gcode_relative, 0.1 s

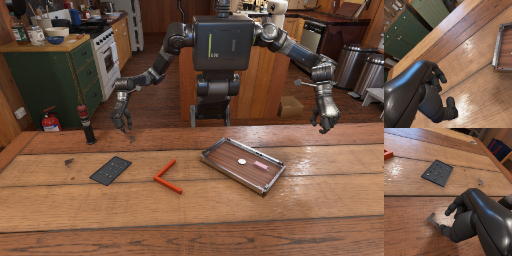R 260 -482 58, 16 25 -95, 86 -51 1, 11, tips 15 28 125, 15 65 126, 6 44 74, -10 40 66, -21 39 59. L 473 328 163, 0 0 -100, -100 1 0, 19, tips 17 -23 106, 17 -71 107, 6 -44 74, -10 -40 66, -21 -39 59. Base. Camera 1195 -221 658, -84 5 -54, 6 100 0

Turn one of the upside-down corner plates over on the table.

T1 G91 G1 X-1.3 Y2.0 Z-1.8 A1.4 B-0.6 C-2.3 S11.1
